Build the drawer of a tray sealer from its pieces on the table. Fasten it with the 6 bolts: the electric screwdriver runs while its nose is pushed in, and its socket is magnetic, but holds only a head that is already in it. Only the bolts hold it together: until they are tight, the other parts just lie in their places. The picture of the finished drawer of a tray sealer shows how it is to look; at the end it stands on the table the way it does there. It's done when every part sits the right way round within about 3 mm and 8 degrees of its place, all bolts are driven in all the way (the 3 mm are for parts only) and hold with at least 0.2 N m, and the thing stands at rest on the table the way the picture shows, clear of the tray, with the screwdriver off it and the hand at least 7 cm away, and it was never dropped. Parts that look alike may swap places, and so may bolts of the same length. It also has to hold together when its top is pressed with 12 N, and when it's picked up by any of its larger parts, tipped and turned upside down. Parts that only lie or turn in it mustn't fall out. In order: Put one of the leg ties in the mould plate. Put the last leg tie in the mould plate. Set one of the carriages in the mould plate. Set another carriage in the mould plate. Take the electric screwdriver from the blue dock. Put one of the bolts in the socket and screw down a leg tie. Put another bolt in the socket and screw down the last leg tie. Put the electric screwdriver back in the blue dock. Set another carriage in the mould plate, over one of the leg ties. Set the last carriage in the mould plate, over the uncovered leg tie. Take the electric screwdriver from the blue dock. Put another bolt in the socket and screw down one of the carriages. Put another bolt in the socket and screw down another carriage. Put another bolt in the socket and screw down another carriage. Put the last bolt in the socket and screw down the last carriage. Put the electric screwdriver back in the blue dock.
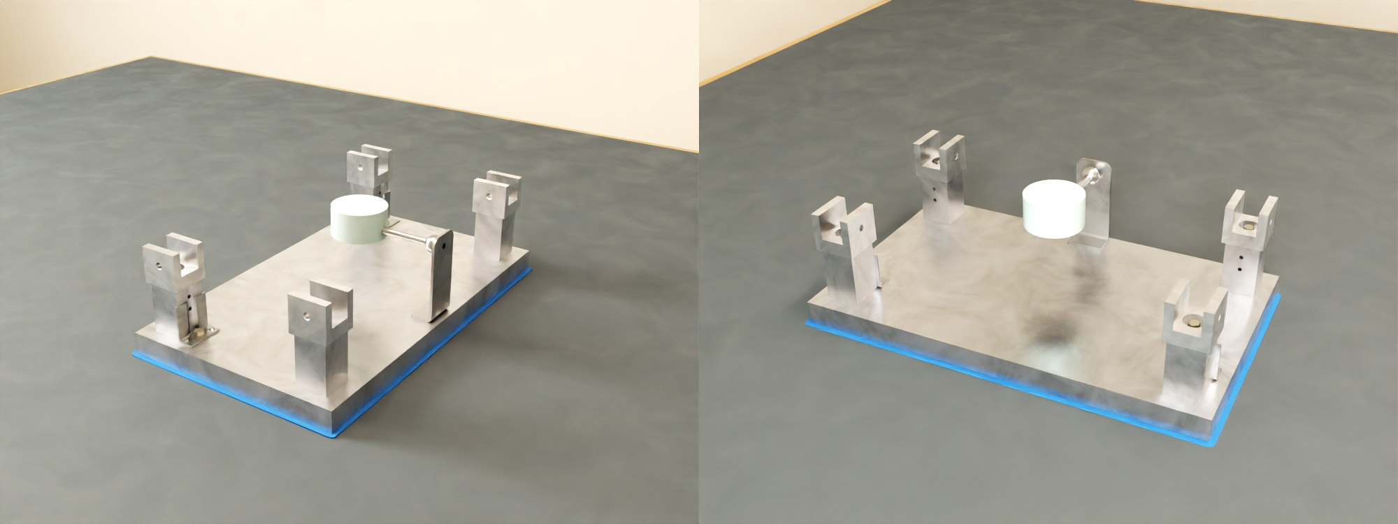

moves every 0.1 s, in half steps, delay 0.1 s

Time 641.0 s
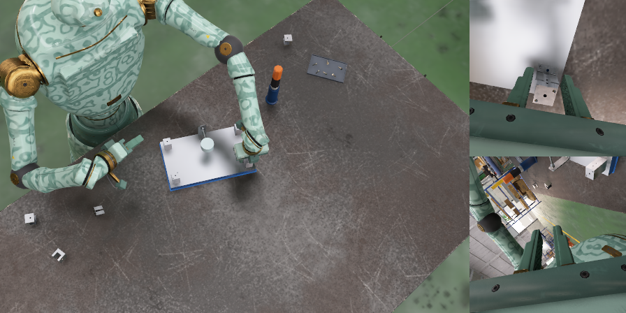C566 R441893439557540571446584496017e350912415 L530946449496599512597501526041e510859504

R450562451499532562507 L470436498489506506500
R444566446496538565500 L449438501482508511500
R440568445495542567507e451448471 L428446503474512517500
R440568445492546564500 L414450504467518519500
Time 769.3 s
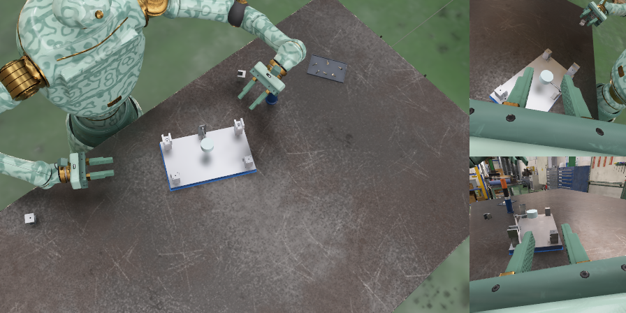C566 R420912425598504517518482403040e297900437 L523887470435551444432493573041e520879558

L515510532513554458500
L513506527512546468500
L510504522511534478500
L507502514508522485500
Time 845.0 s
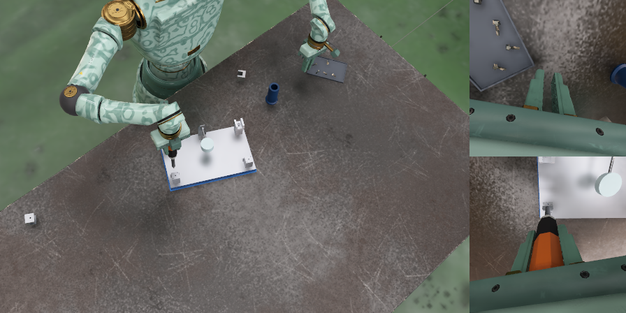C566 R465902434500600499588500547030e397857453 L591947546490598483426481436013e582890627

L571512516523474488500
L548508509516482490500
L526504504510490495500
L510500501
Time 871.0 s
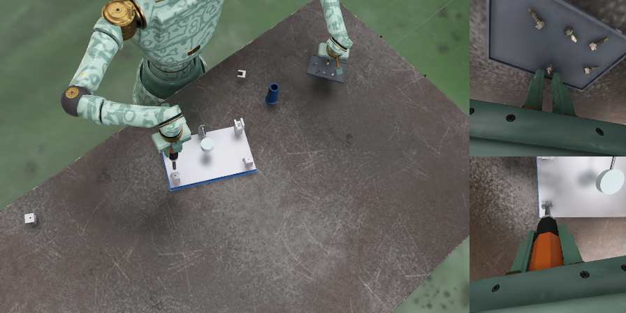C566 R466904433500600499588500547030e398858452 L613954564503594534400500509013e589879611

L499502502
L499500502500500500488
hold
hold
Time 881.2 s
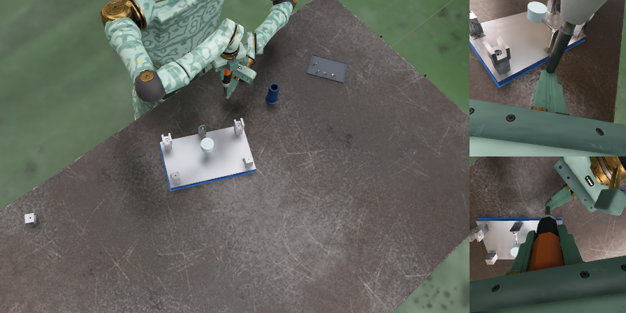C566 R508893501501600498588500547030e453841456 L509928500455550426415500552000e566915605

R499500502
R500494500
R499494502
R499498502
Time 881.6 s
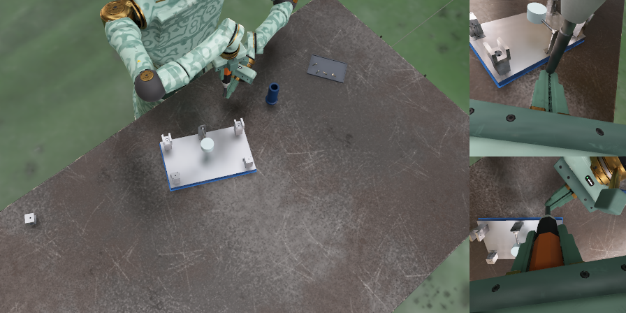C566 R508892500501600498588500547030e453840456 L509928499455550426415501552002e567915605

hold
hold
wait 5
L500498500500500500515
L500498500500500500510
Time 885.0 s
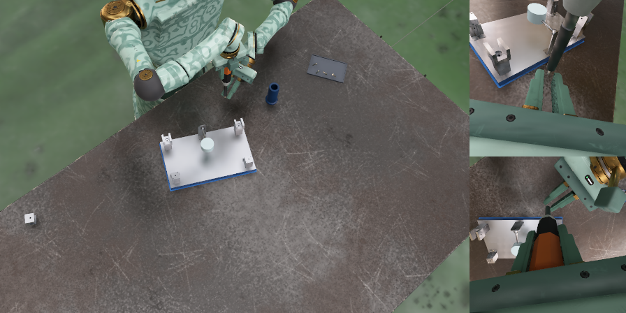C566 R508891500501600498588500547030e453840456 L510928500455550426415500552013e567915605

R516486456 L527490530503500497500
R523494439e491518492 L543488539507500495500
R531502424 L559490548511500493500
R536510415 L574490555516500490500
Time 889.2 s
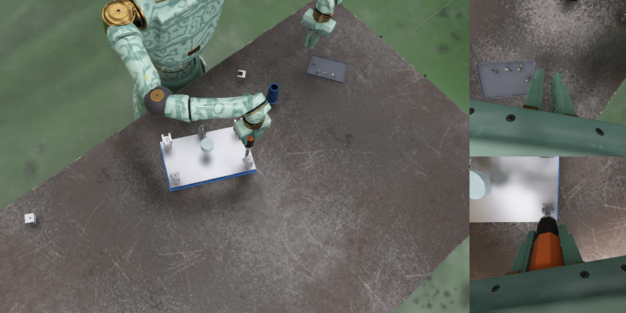C566 R529913450501600498588500547030e458863457 L587920553484595473415500553013e584867640

hold
hold
hold
hold
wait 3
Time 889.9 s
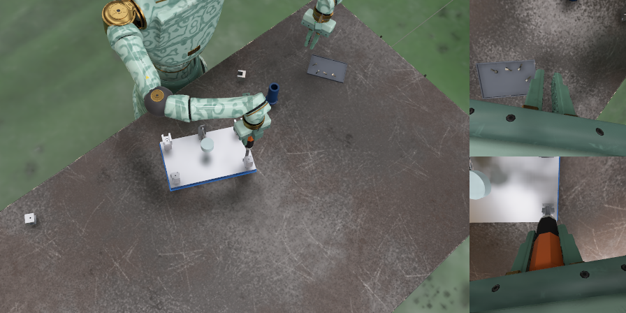C566 R529913450501600498588500547030e458863457 L587920553484595473415500553013e584867640

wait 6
R499498502
R500500503
R500502503
R500504500
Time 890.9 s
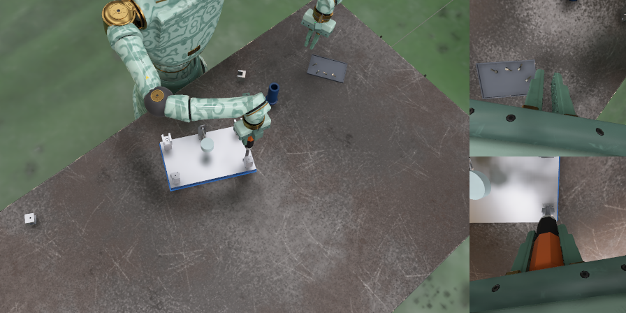C566 R529914450501600498588500547030e458863457 L587920553484595473415500553013e584867640

R498506499
R498506499
R497506500
R499508502
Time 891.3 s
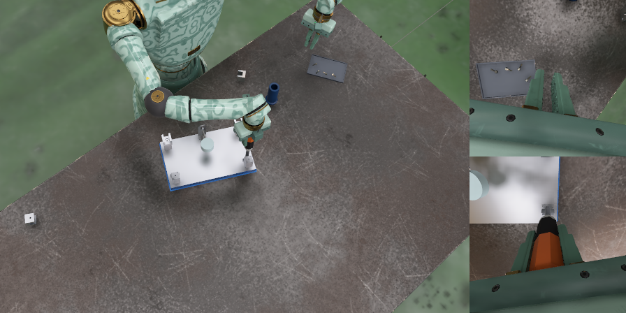C566 R529915450501600498588500547030e458864457 L587920553484595473415500553013e584867640

R499508502
R499496502
hold
hold
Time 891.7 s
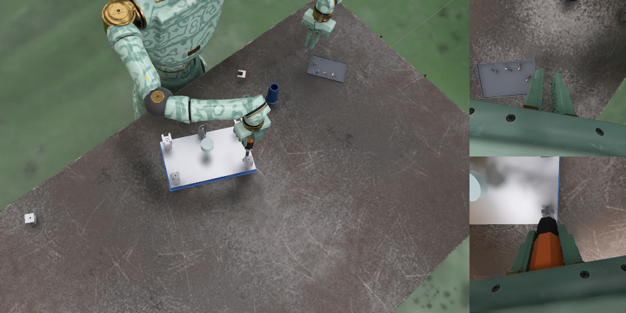C566 R529916450501600498588500547030e458864457 L587920553484595473415501553013e584867640

hold
hold
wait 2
R500498500
R500502500
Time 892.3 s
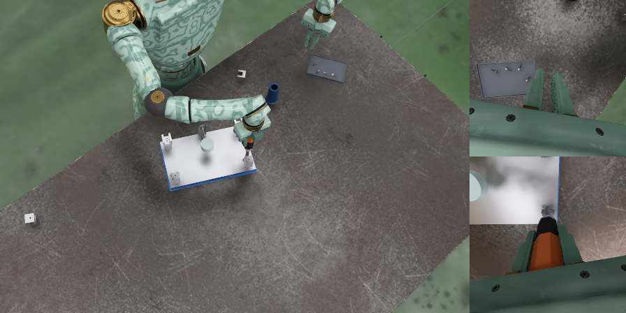C566 R529916450501600498588500547030e458865457 L587920553484595473415500553013e584867640

R499508502
R497512500500500500500
R498512499
hold
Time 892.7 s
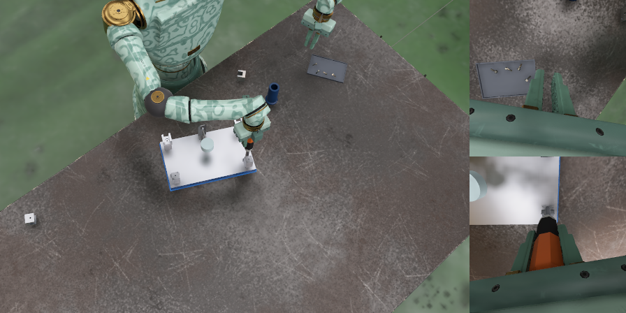C566 R529917450501600498588500547030e458865457 L587920553484595473415501553013e584867640

hold
R499510502
hold
R497510500
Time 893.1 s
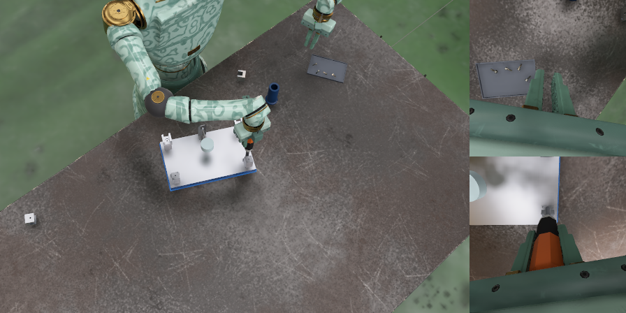C566 R529917450501600498588500547030e458865457 L587920553484595473415501553013e584867640

R498510499
hold
R499510502
R499512502
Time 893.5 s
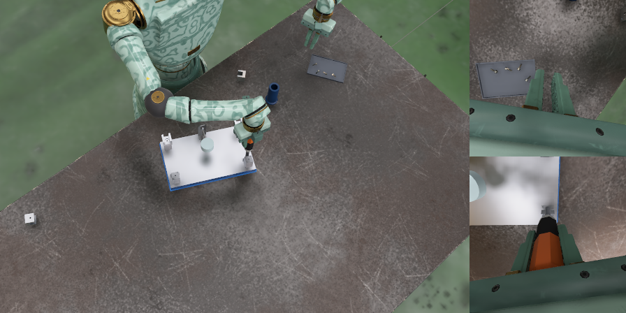C566 R529918450501600498588500547030e458865457 L587920553484595473415501553013e584867640

hold
hold
hold
hold
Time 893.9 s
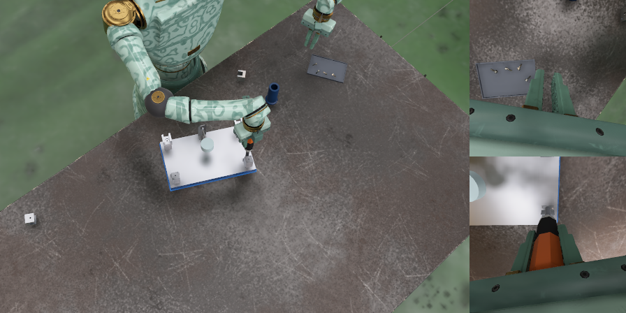C566 R529918450501600498588500547030e458865457 L587920553484595473415501553013e584867640

R498510499
R498512499
hold
hold
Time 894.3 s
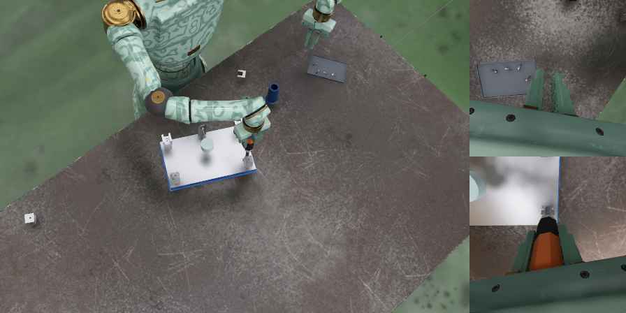C566 R529918450501600498588500547030e458866457 L587920553484595473415501553013e584867640

hold
hold
hold
R497512500
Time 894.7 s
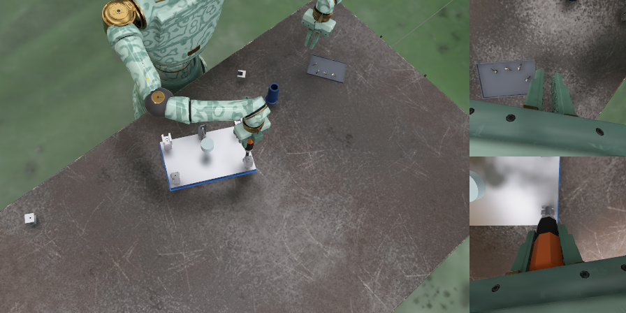C566 R529918450501600498588500547030e458866457 L587920553484595473415501553013e584867640

hold
hold
hold
hold
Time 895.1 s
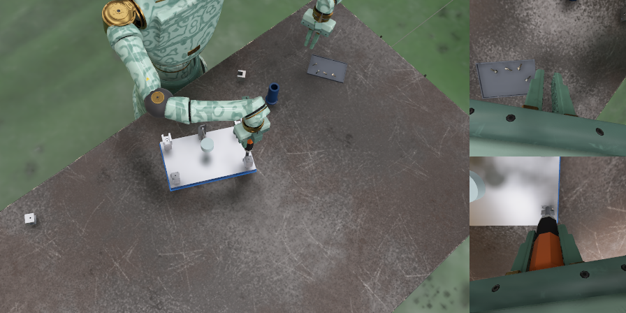C566 R529918450501600498588500547030e458866457 L587920553484595473415501553013e584867640

R500512500
hold
hold
hold
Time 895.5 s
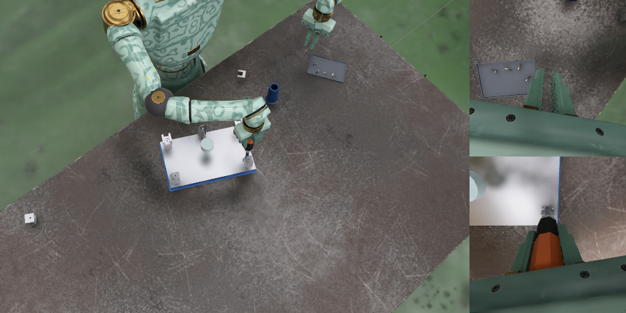C566 R529919450501600498588500547030e458866457 L587920553484595473415501553013e584867640

hold
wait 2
Re497484497
hold
hold
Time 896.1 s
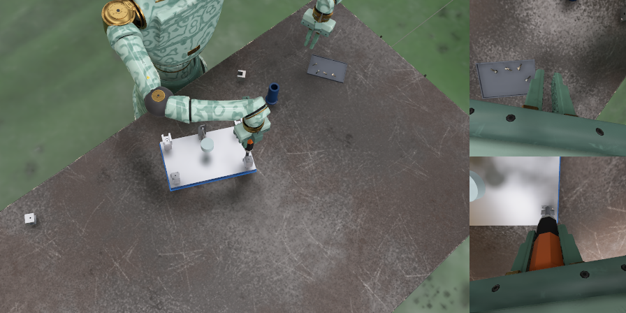C566 R529919450501600498588500547030e458864457 L587920553484595473415501553013e584867640

hold
hold
R497512500
hold
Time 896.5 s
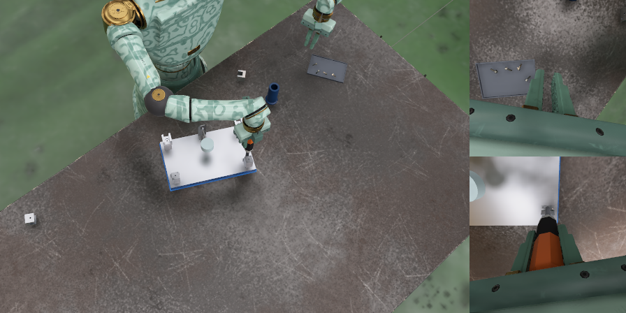C566 R529919450501600498588500547030e458863457 L587920553484595473415501553013e584867640

hold
hold
hold
hold
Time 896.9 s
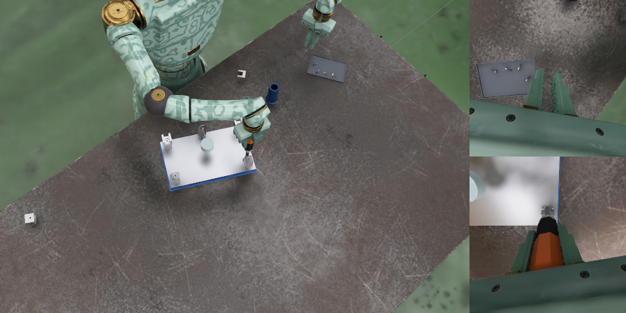C566 R529919450501600498588500547030e458863457 L587920553484595473415501553013e584867640

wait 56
R498510499
R498506499
R497498500
R497490500
R497476500
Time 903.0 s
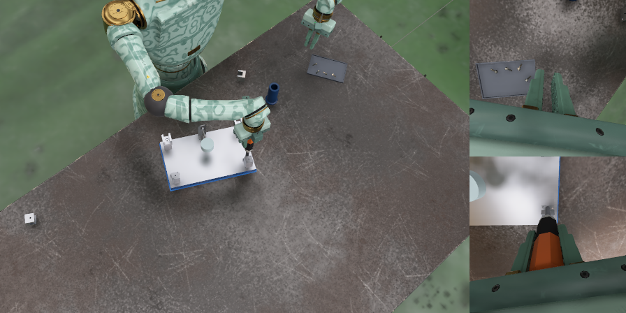C566 R529918450501600498588500547030e458863457 L587920553484595473415500553013e584867640

R499458502
R502444510
R507444522
R516450537
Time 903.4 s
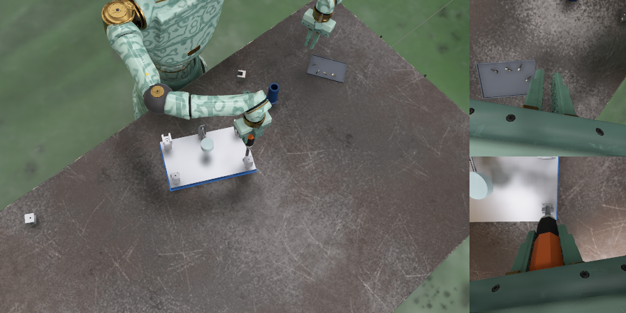C566 R529909451501600498588500547030e458858457 L587920553484595473415501553013e584867640

R523460556
R532468577
R536472591
R536474599
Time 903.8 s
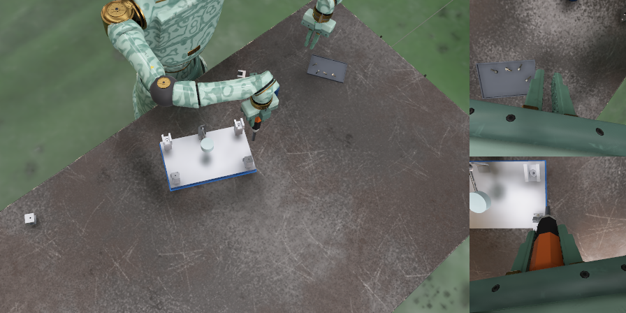C566 R535902465501600498588500547030e463852460 L587920553484595473415500553013e584867640

R534476602
R532476601
R532480598
R532480595
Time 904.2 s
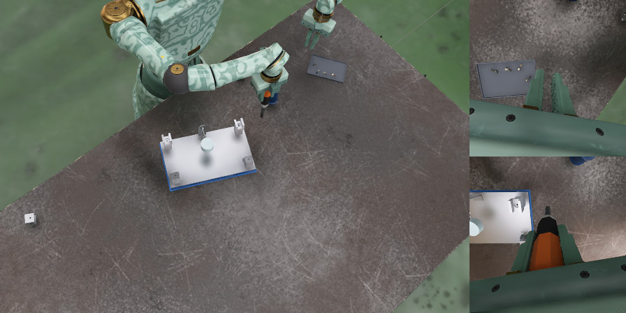C566 R542897486501600498588500547030e472846467 L587920553484595473415500553013e584867640

R533478594
R530480591
R528490587
R525504576e535508545
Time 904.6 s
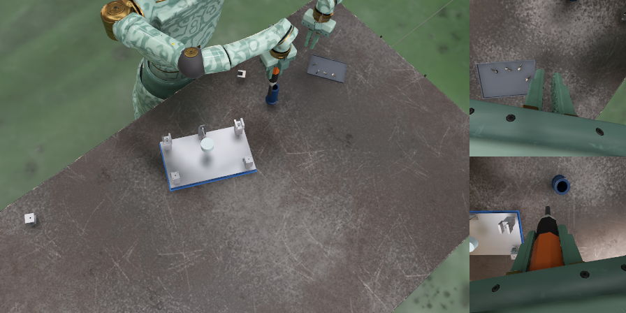C566 R549893506500600498588500547030e482842478 L587920553484595473415500553013e584867640

R519520558
R511538533
R505550512
R502560504
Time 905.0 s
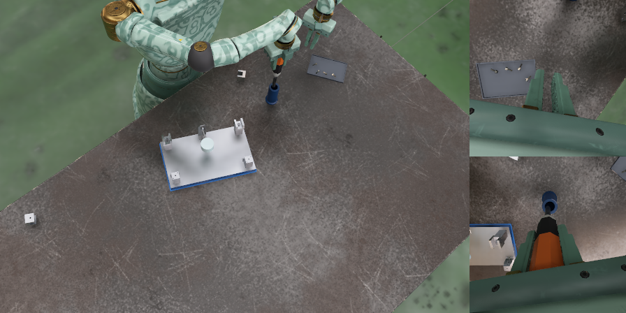C566 R553899516501600498588500547030e489845486 L587920553484595473415501553013e584868640

R502564501
R501562498
R498556496
R497546497
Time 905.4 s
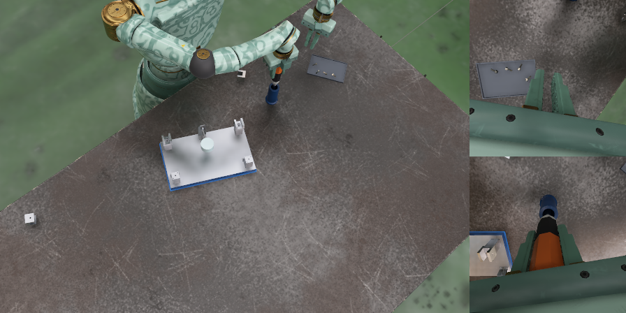C566 R554913516501600498588500547030e490853486 L587920553484595473415500553013e584868640

R497534497
R497522500
R499512502
R497508500
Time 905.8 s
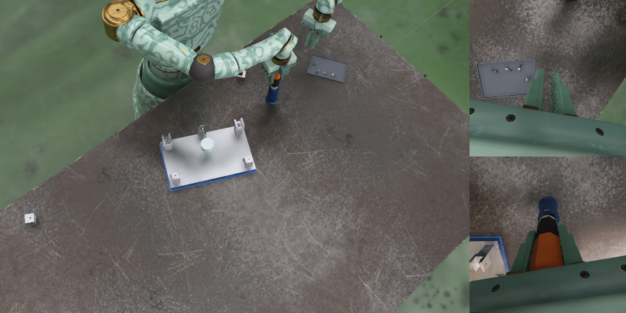C566 R554921516502600499588499547030e489859485 L587920553484595473415500553013e584868640

R497506500
hold
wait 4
R496502499499500502522
hold
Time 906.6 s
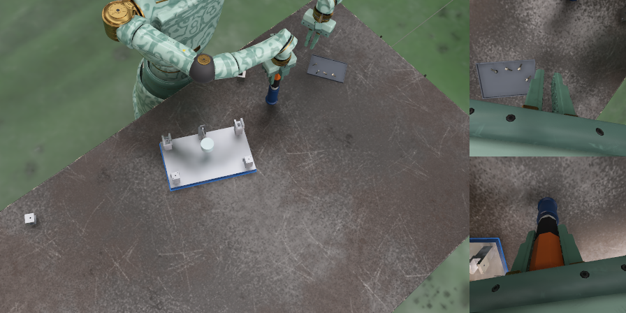C566 R554921516502600499588499547030e489860486 L587920553484595473415500553013e584868640

hold
hold
hold
hold
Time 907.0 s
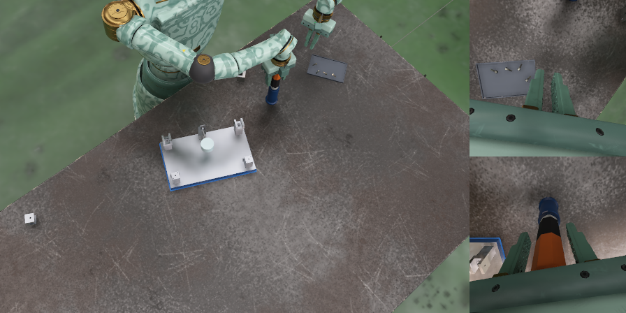C566 R554922516501600498588500547052e489860486 L587920553484595473415500553013e584868640

hold
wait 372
R500494500
R503484500
R502468501
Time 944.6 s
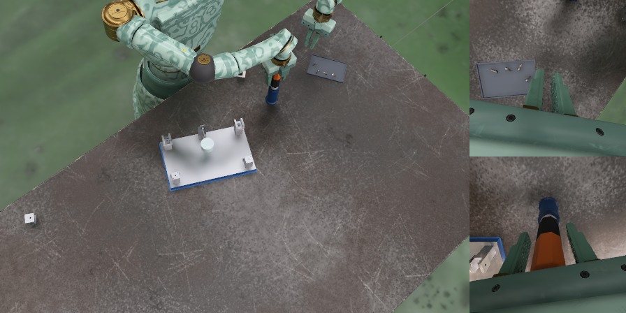C566 R554921516501600498588500547052e489859486 L587920553484595473415500553013e584868640

R499454502
R500442500
R501436498
R500434497
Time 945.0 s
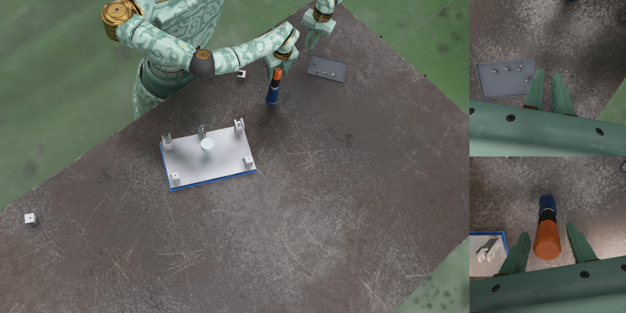C566 R554911516501600498588500547052e489854486 L587920553484595473415500553013e584868640

R497438497
R482450490500504503500
R462464480499510504500
R442482469498516509500
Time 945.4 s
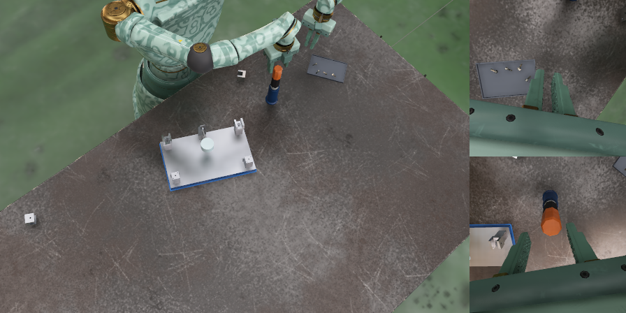C566 R552899514500600498589501545052e488846485 L587920553484595473415500553013e584868640

R427500459498520512500
R413510447497524513500
R404512440495524512500e435488434
R403514438495524512500
